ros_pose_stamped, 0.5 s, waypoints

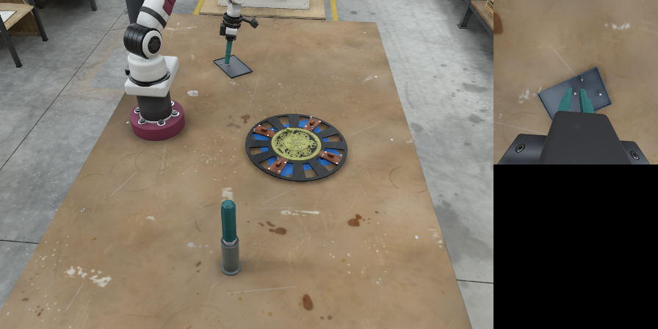R 174 384 795, -16 -2 -99, -12 99 0, 15. Camera 385 -996 1563, -7 72 -69, 100 10 0
pose: {position: {x: 0.1737, y: 0.3841, z: 0.7953}, orientation: {x: 0.059, y: -0.995, z: 0.006, w: 0.078}}
gripper: {position: 0.0148}

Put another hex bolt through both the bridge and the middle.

pose: {position: {x: 0.1727, y: 0.3817, z: 0.8070}, orientation: {x: 0.158, y: -0.983, z: 0.017, w: 0.089}}
gripper: {position: 0.0108}
